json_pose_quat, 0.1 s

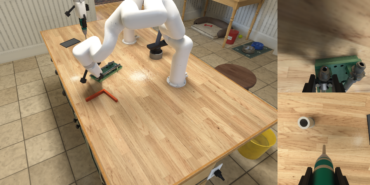R 439 -299 245, -1 -1 -100, 8 -100 1, 37. L 498 88 58, -37 -31 -88, 40 -90 16, 27. Camera 769 1074 771, -38 -65 -66, -87 50 0
{"right": {"position": [0.439, -0.299, 0.245], "rotation": [0.003, 0.999, 0.042, -0.003], "gripper": 0.037}, "left": {"position": [0.498, 0.088, 0.058], "rotation": [0.123, 0.952, 0.182, -0.215], "gripper": 0.027}}

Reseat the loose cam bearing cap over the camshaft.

{"right": {"position": [0.439, -0.299, 0.247], "gripper": 0.000}, "left": {"position": [0.498, 0.088, 0.060], "gripper": 0.000}}
